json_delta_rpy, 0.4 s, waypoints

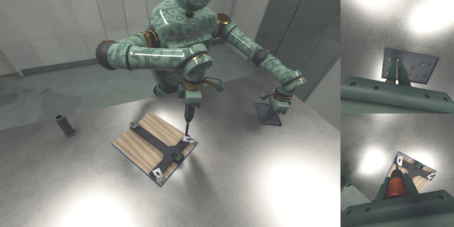R 567 -261 181, -1 -1 -100, 87 -50 0, 36. L 670 154 24, 0 0 -100, -76 65 0, 7. Base. Camera 911 -542 643, -59 34 -73, 50 87 0

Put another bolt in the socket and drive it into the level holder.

{"right": {"position": {"x": 0.5, "y": -1.1, "z": 0.7}, "rotation": {"roll": 1.0, "pitch": -0.2, "yaw": 0.1}, "grip": 0.23}, "left": {"position": {"x": 0.4, "y": -0.1, "z": -8.6}, "grip": 0.08}, "base": {"forward": 0.0, "left": 0.1, "turn_left": 0.1}}
